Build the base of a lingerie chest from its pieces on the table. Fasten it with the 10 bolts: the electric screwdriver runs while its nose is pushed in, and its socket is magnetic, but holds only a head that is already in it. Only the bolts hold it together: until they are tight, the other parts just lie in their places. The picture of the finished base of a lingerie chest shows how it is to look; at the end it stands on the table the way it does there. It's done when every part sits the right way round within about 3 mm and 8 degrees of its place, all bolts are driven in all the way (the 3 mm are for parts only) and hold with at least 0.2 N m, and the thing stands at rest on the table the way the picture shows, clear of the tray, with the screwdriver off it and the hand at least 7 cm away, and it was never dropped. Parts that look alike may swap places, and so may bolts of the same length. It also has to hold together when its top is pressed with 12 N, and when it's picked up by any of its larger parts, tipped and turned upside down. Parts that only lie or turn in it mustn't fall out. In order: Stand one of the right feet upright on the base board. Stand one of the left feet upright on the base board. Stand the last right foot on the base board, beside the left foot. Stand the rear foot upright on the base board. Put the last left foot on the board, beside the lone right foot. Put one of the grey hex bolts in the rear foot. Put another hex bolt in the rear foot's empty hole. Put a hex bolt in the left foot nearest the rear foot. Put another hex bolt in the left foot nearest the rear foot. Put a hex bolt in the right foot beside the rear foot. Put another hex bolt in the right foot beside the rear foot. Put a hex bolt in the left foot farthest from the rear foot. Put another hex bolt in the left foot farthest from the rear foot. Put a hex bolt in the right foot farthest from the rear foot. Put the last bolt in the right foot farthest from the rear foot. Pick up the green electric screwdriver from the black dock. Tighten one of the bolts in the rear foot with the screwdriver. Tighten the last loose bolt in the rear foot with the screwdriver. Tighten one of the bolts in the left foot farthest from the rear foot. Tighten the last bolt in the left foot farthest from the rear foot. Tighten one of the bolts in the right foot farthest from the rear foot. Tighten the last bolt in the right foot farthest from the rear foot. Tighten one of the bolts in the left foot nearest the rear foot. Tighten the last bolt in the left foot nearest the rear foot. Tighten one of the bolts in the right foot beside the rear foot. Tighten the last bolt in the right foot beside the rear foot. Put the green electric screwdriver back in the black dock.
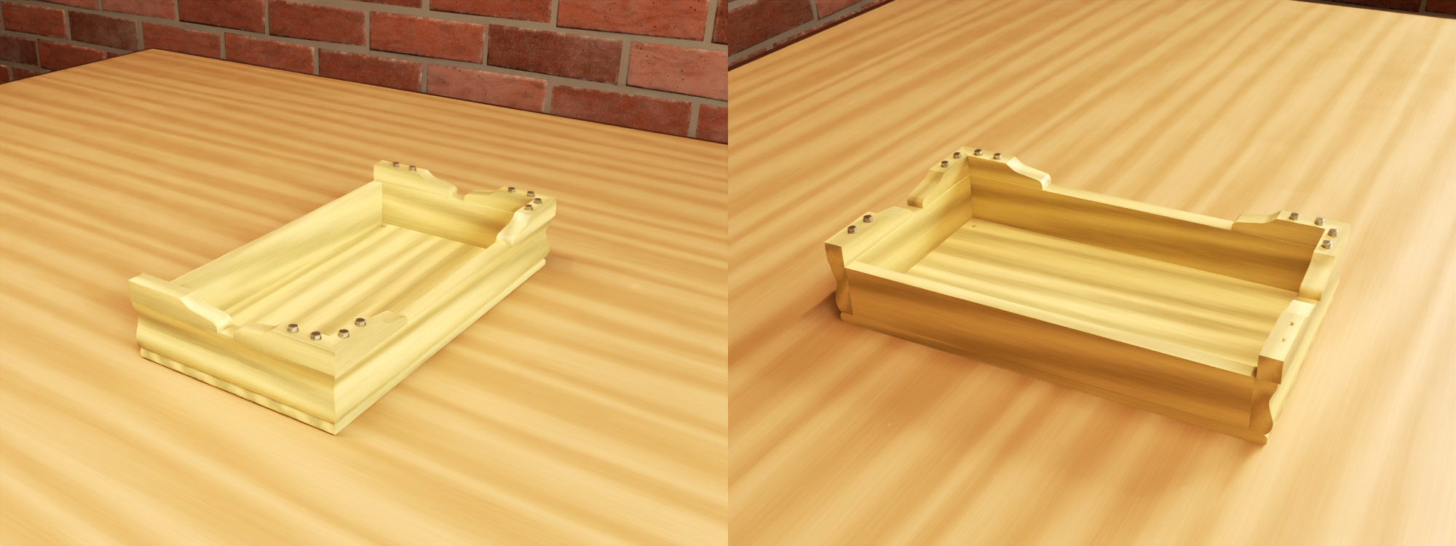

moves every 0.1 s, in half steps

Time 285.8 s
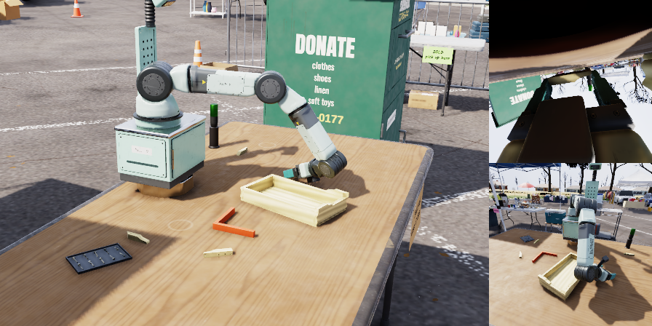C519 R549685748456543579412500452078e522598711

R500506500
R500510500
R500508500
R500506500
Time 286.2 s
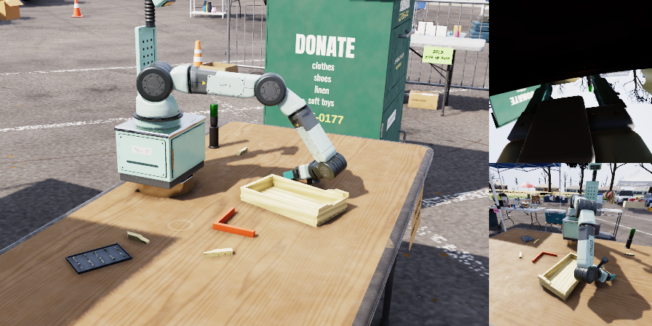C519 R549687748456543579412500452078e522600711

R502506498
R502506498
R500500500
hold
